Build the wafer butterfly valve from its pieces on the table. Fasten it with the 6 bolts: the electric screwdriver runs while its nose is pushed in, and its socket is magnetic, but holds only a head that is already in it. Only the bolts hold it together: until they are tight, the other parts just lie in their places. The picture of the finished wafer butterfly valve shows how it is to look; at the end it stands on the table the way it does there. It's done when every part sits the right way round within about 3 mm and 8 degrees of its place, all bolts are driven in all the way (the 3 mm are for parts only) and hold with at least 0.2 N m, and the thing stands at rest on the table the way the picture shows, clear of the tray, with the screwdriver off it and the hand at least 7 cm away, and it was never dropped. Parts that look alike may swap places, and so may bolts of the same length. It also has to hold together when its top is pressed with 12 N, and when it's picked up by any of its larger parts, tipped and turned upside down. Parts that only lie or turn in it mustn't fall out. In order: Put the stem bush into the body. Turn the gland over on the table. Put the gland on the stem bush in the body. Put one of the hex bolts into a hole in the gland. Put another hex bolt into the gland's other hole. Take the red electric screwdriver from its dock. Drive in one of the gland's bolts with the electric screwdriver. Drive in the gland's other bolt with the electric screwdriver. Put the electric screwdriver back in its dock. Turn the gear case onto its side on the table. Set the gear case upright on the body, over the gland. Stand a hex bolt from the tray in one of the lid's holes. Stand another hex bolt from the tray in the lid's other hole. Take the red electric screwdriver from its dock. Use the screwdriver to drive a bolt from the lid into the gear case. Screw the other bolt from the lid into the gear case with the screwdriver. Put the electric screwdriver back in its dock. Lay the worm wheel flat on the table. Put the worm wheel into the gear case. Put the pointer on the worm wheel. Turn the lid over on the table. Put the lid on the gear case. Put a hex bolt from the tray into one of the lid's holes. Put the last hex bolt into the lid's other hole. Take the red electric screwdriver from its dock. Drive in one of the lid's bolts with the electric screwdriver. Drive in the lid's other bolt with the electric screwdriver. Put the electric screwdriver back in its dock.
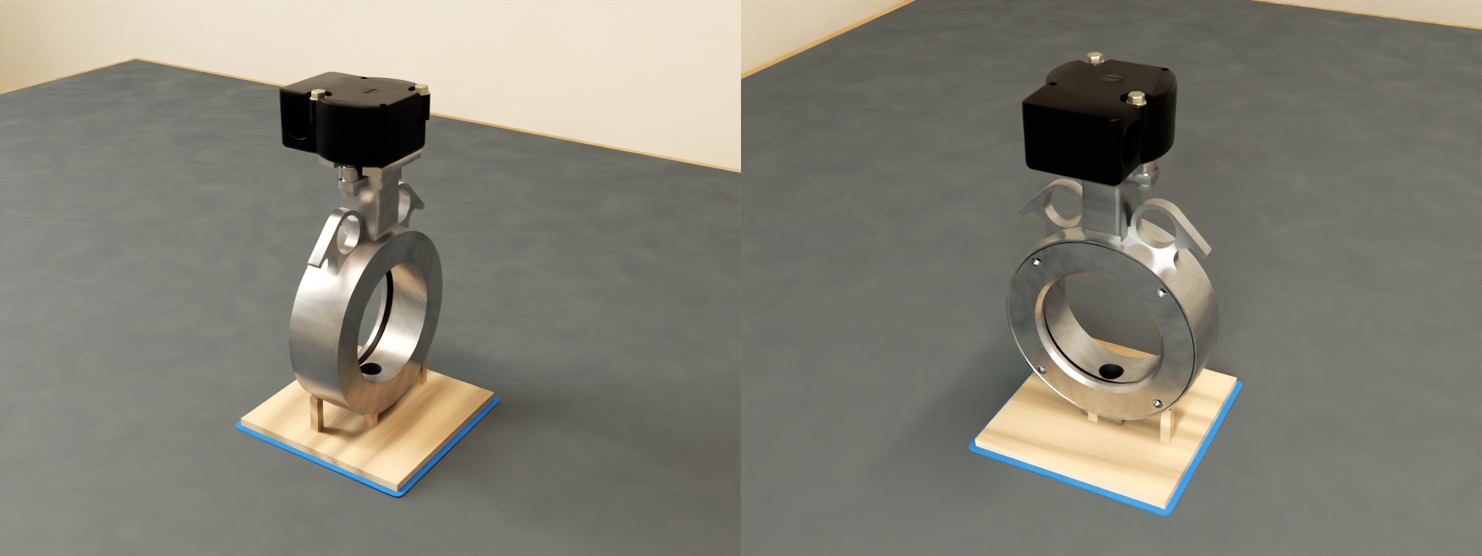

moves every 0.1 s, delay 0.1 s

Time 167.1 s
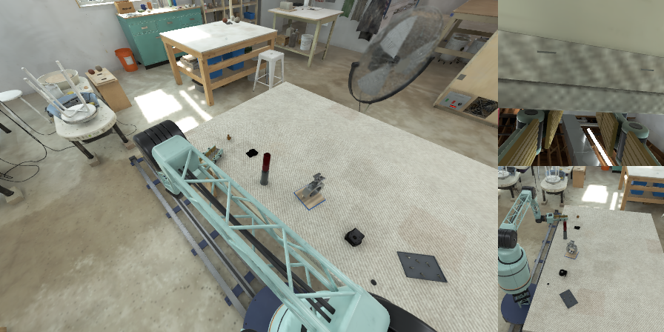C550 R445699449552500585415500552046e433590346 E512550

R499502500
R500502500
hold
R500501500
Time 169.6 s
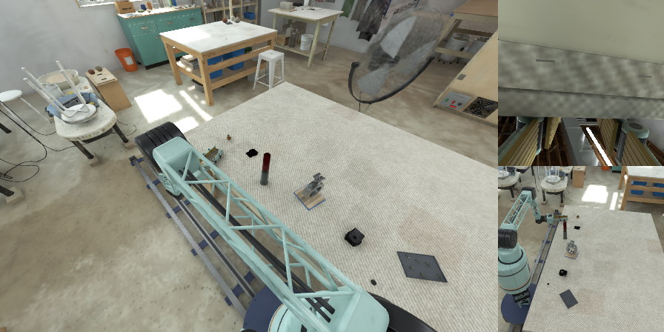C550 R444700449552499586414500552047e433591346 E512550

hold
hold
hold
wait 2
R498496497
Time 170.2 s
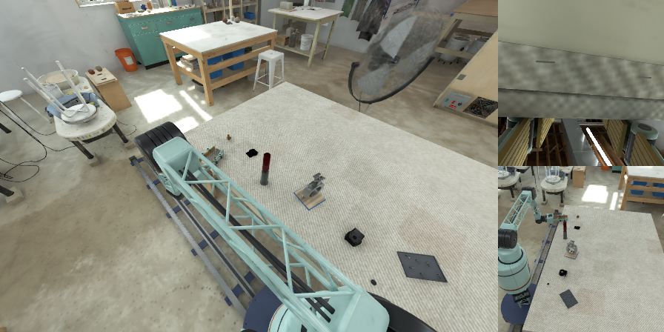C550 R444700449552500586414500552061e433591346 E512550

R496491493
R495490492
R495492493
hold
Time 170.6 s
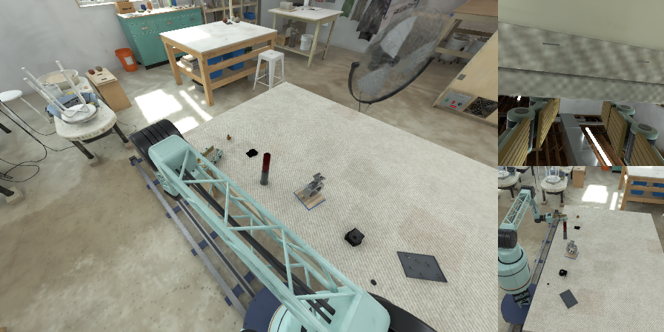C550 R443697446551500586414500551061e432588344 E512550

hold
R500500500
hold
R500500500
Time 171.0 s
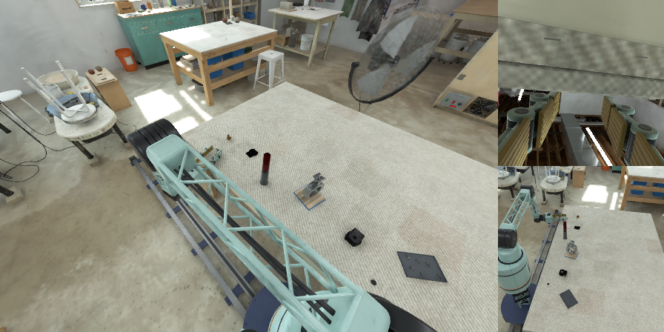C550 R442696445551500586414500551061e431587343 E512550

hold
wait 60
R500497501497503500500
R500493502494507499504
R500492503491510498500
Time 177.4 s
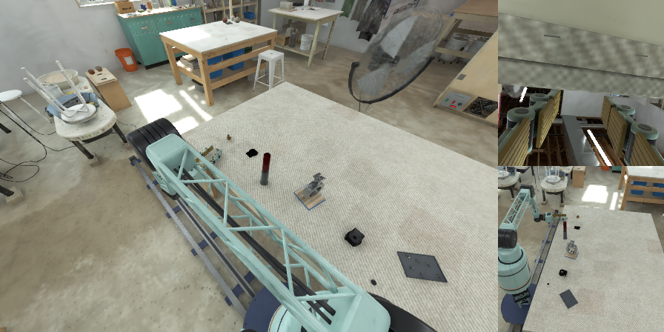C550 R442695446554502584416502554061e431586343 E512550

R499494503489512498500
R499496503487513499497
R498496503486513500500
R499496504486512501500
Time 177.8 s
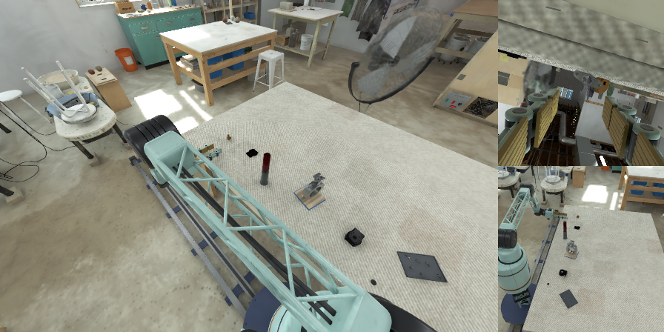C550 R442693447567511573426513566064e431583343 E512550

R499497504486511502500
R500497504485510503500
R500497504485509504503
R501496505485509505500
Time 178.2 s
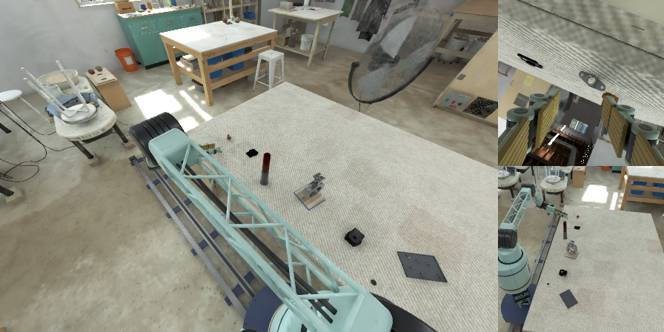C550 R441691449579529553439530574062e434583345 E512550

R502496505485508506500
R502496505485507507500
R502496504486507509500
R502497504486506510500
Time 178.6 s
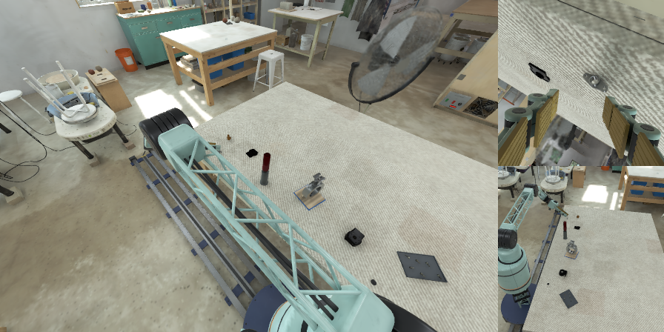C550 R442690451581547534445541573065e439582350 E512550

R503496504486506511500
R504496505486505512505
R504496505487504513503
R504496504488503514500
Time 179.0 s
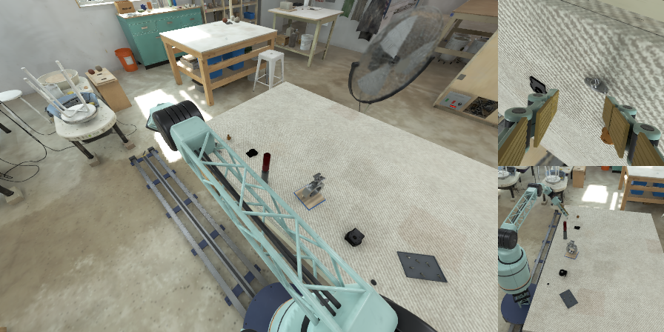C550 R443688452574565516444547568069e446580357 E512550

R504497504489503515500
R505497504490502516500
R505497504491501518500
R505496503492501519500
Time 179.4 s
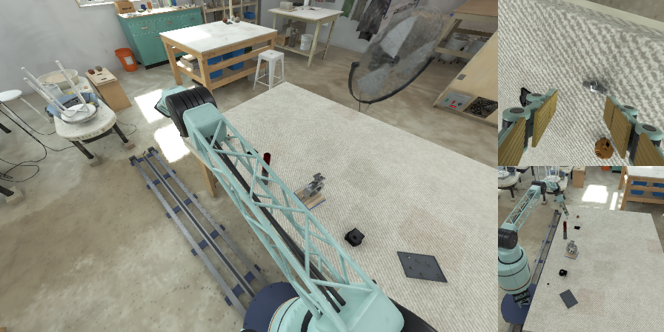C550 R445687454559581503435545562068e456572363 E512550

R506497503494500519503
R505498502495499520500
R506497502496499520500
R506497502498499520500
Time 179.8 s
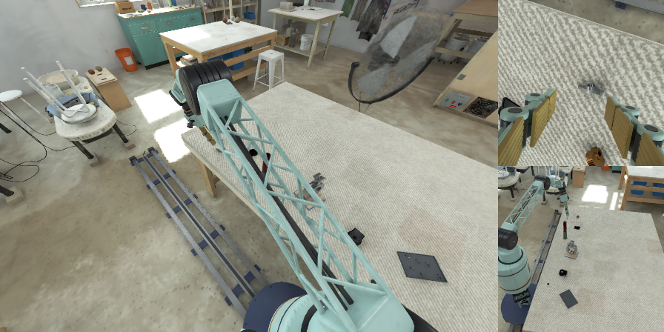C550 R446686455536593496424531557071e468557367 E512550

R506498501500498521500
R507498501501498520500
R507499502502498519504
R506503502502499514500
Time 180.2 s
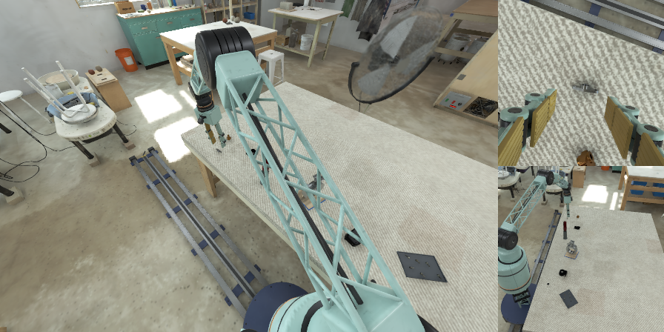C550 R448685456510599497417510554071e482540369 E512550

R506505501501500507500
R503506500500500503497
hold
hold
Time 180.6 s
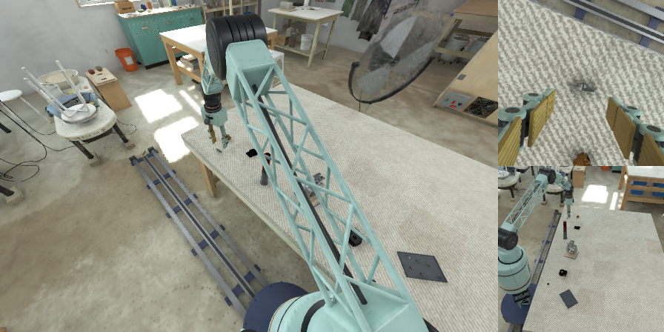C550 R450687457500600499415500553075e489534369 E512550

hold
R500501500
hold
hold
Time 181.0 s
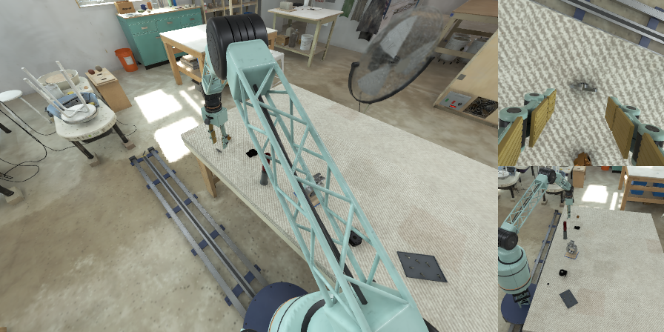C550 R450687457500600499416500554073e490534370 E512550

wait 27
R500500500500500500494
R499506500
R499513499500500500489
R499516499501500500500
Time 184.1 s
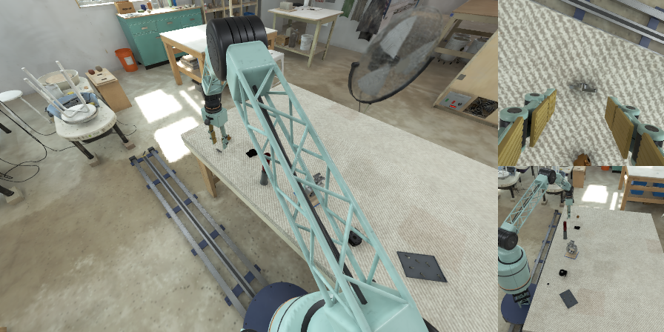C550 R450689457500600499416500554065e489535370 E512550

R499514500501499500500
R499512500501499500500
R500511500
R501507499
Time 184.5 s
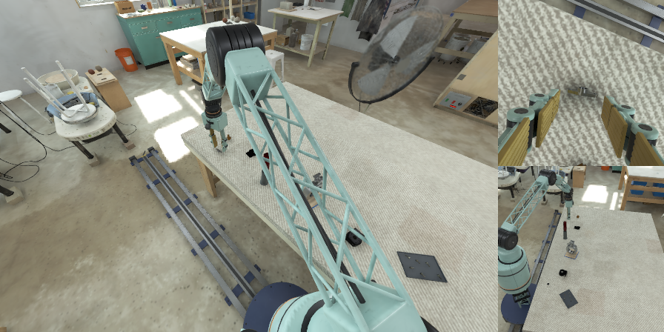C550 R450695457500600500415500553062e488539371 E512550

R501504499
R500503499
R500503500
R500503501
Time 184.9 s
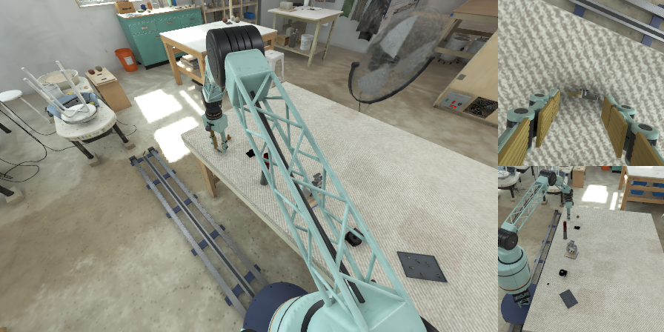C550 R450697456500600500415500553062e488540371 E512550

R500502501
R499501500
hold
R500501500
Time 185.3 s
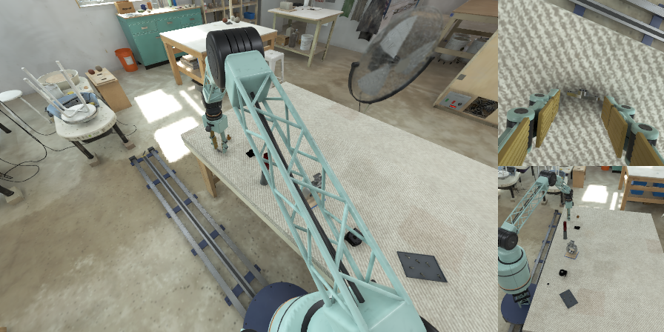C550 R450698457500600500415500553062e488541372 E512550

R500501500
R500501500
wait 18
R500500500500500500477
hold
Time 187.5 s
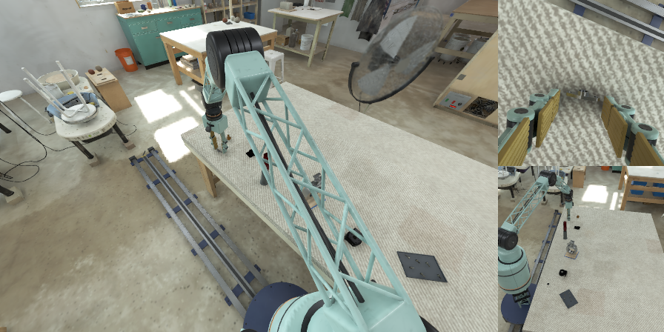C550 R450698457500600500415500553062e488541372 E512550

hold
hold
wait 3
R500500500500500500490
hold
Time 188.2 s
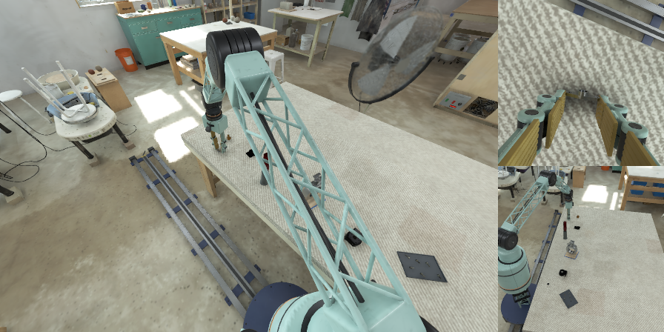C550 R450698457500600500415500553045e488541372 E512550

hold
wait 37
R500499500
R500494500
R499488500500500498500
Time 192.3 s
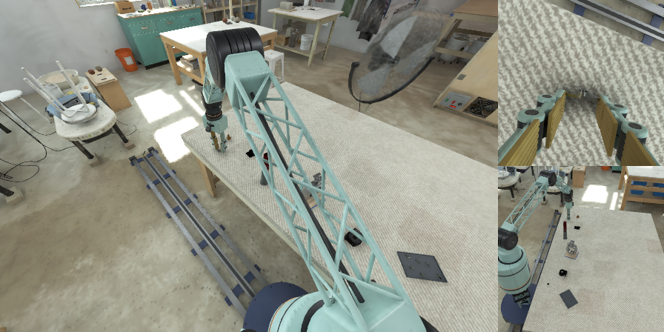C550 R450698457500600500415500553045e488541372 E512550

R498489500498501492500
R498495500496502486500
R498499501497503482500
R498499500499503480500
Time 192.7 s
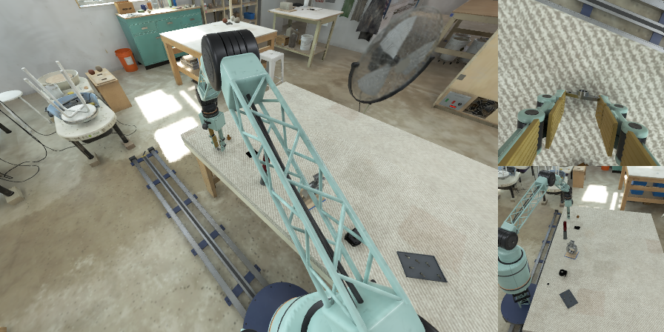C550 R449694457509600497416509554045e484543371 E512550

R497499500501502479500
R497500500502501479500
R497500499504501480500
R497500499506501480500
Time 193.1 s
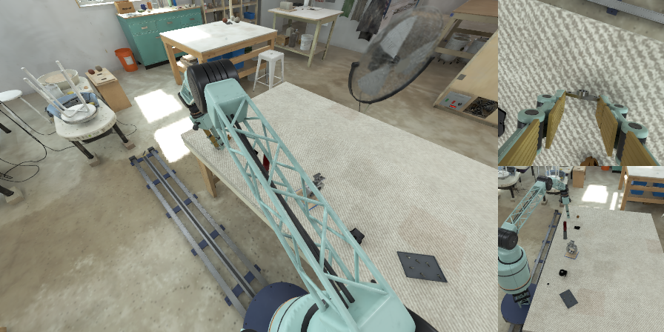C550 R448693457535594496424531557045e471559370 E512550

R497500499508500480500
R497500499509499481500
R497501498510498482500
R497502498511498482500
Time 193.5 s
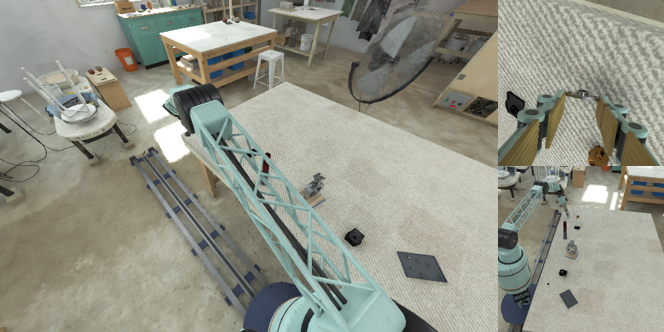C550 R447693456557582504434543561045e459573365 E512550

R497502498512497483500
R497502497513497485500
R498501497514496486500
R498502497515495487500
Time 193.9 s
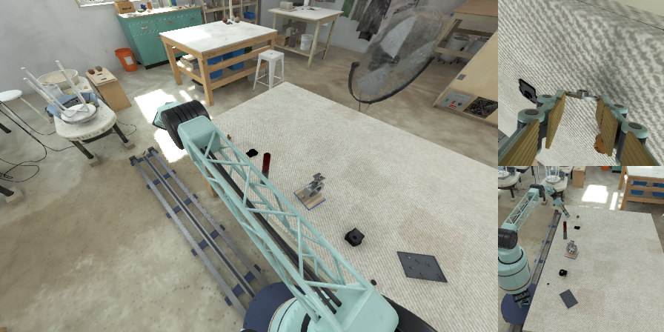C550 R446693456573566518442546567045e449582359 E512550

R497502497515494488500
R497501496515493490500
R498501496515492491500
R498501496515492493500
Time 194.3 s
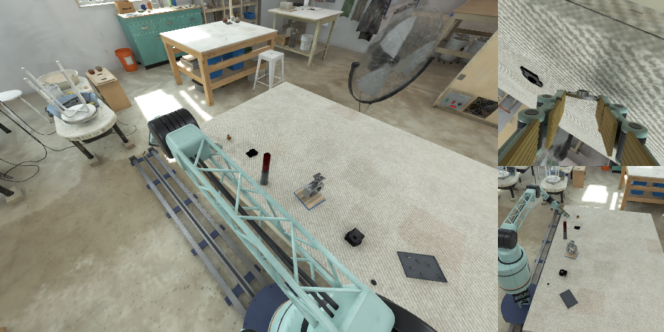C550 R445694454581547536444540572045e441585353 E512550

R498502497515492494500
R498502496515491495500
R499502496515490496500
R500502496515490497500
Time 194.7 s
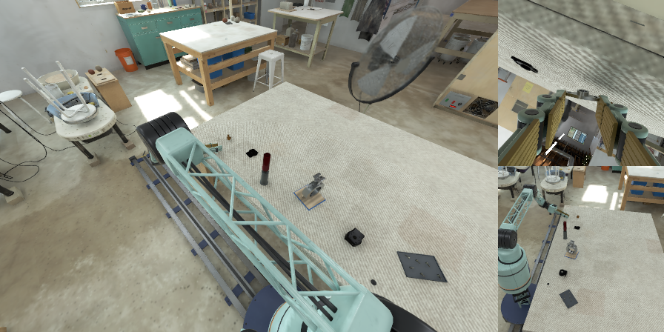C550 R444694453579532553439530573045e436585348 E512550

R500503496514490498500
R500503496514490499500
R501502497514489500500
R502502497513489501500
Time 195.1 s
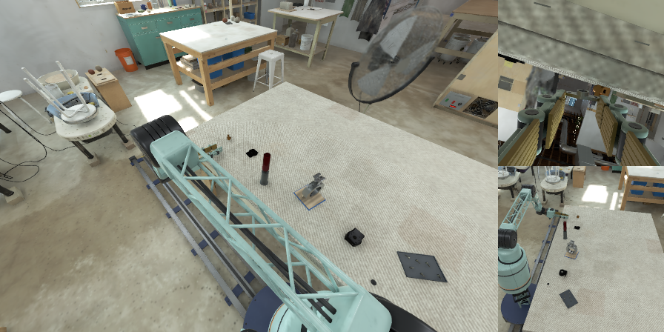C550 R444695451568514572427515566045e434585346 E512550

R502503497511489501500
R501504498510491501500
R501505499506495501500
R501506500
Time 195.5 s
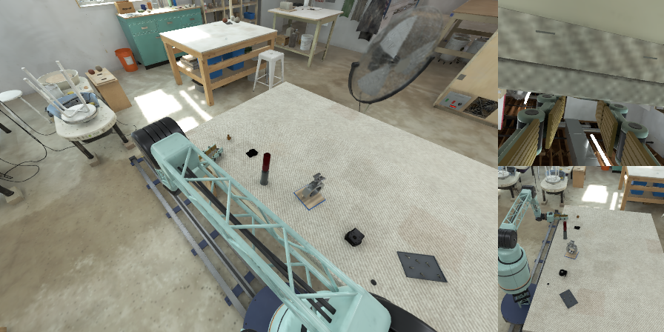C550 R445697450554502584416502554045e433588346 E512550

R501505500
R500504500500500500500
R500503500
R500503500
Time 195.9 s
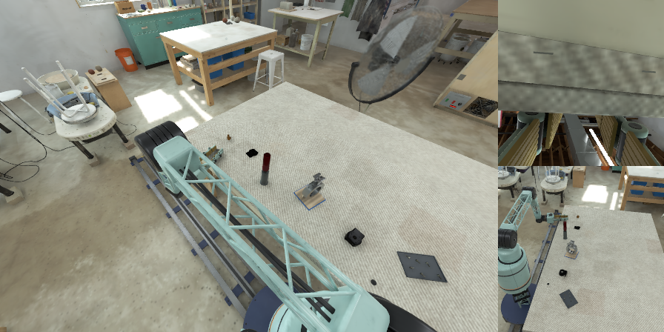C550 R445699450554500584416501554045e434591346 E512550

hold
R500502500
hold
R500502500
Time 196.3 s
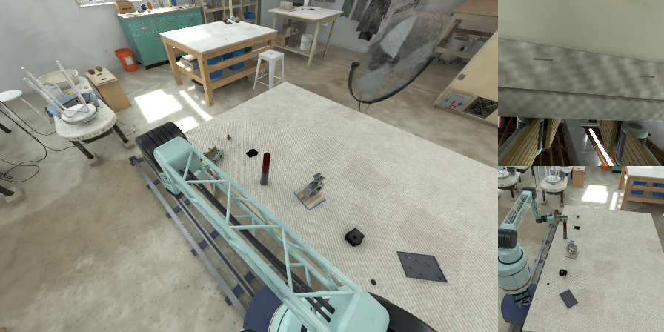C550 R445700450553500585415501553045e434592346 E512550

hold
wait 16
R500502500499500500500
hold
hold
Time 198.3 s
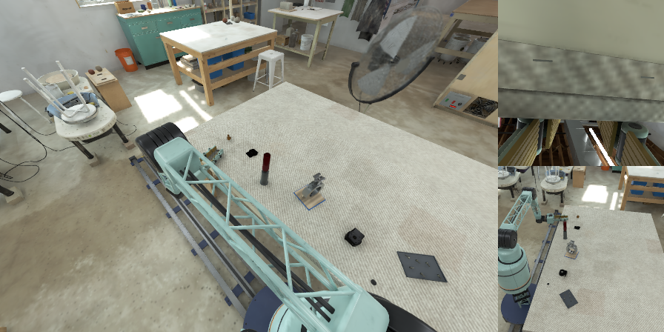C550 R445700450553500585415501553045e434592346 E512550

R500502500499500500500
hold
hold
hold
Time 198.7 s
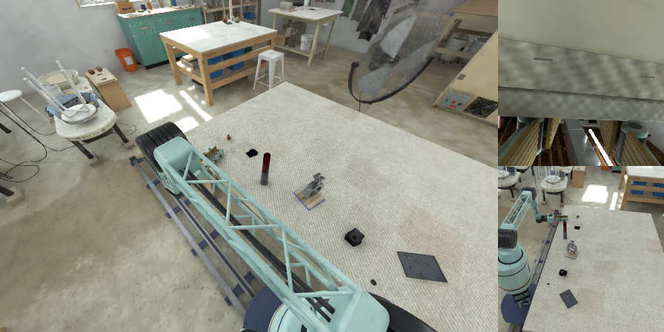C550 R445700450554500584416501554045e434592346 E512550

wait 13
R500503500499500500516
hold
hold
hold
R500499500
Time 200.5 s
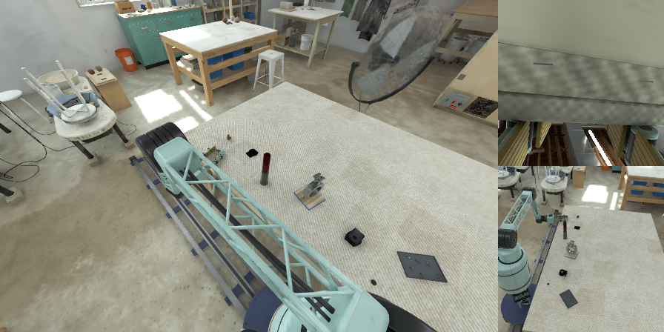C550 R445701450554500584416502554061e434592346 E512550

hold
R499498498
R497495495
R496491492
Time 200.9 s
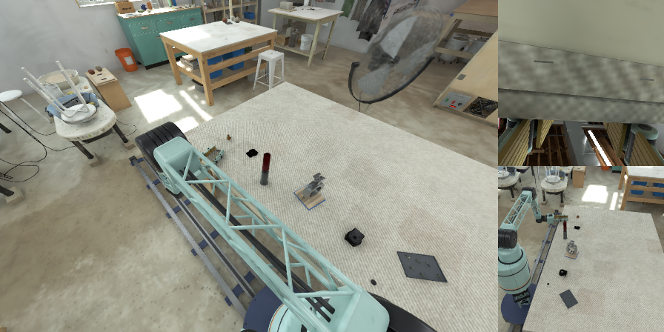C550 R445700449553501585415502553061e433591346 E512550

R496491492
R496493494
hold
hold
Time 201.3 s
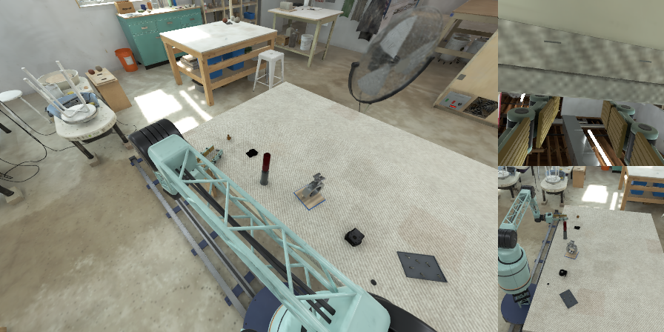C550 R443697446553501585415502553061e432587344 E512550

hold
hold
hold
hold
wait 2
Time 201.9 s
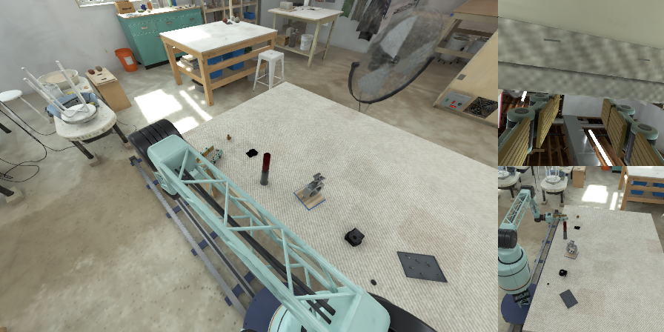C550 R443697446554501584416502554061e432587344 E512550

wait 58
R499496501497503499500
R499492502493507498500
R499491502490510498500
R499495502487512498505
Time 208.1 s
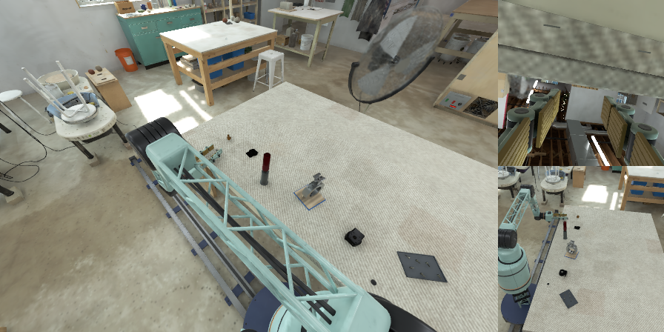C550 R443694447559505580419507559061e432586343 E512550

R498497502486512499500
R498497502485512500500
R499496503485511500497
R499497503484510501500
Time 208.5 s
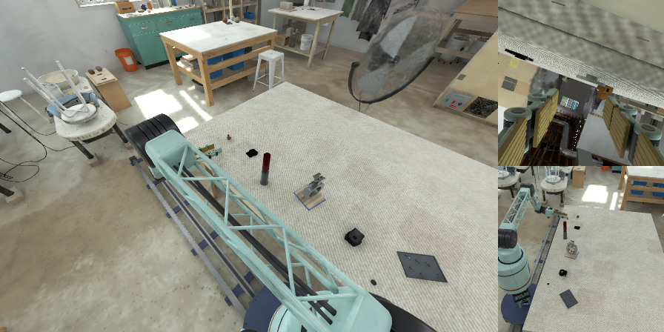C550 R442693448573519566432523570066e432583344 E512550

R500498503484509503500
R500497503484508504500
R501496504484508505500
R500496504484507506503
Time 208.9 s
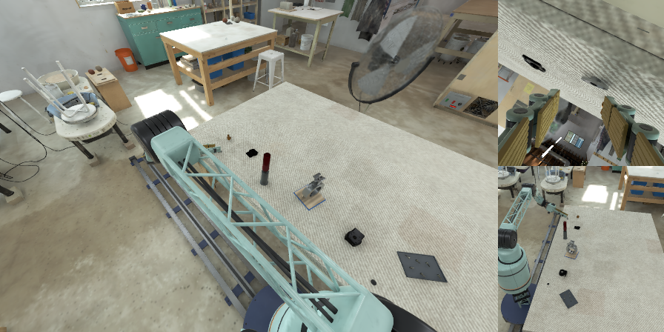C550 R442691449580536548441538571063e435582347 E512550

R500496504484506507500
R501496503485506508504
R502496503485505509500
R502496503485504510500
